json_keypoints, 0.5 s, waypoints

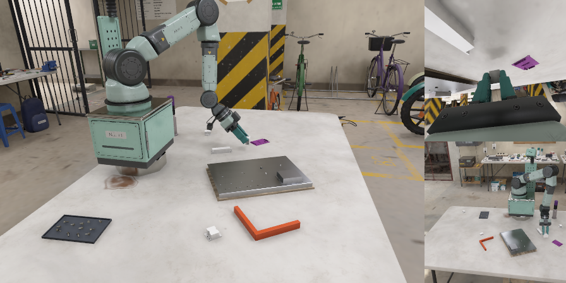R 370 225 813, 66 6 -75, -9 100 0, 23. Camera 550 -931 1271, -25 89 -37, 97 26 -2
{"arm": {"points": [291.5, 217.3, 902.7, 372.4, 203.6, 812.5, 368.6, 246.0, 812.7]}}

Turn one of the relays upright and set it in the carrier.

{"arm": {"points": [349.4, 97.3, 960.3, 374.2, 83.5, 842.1, 365.7, 121.5, 842.3]}}
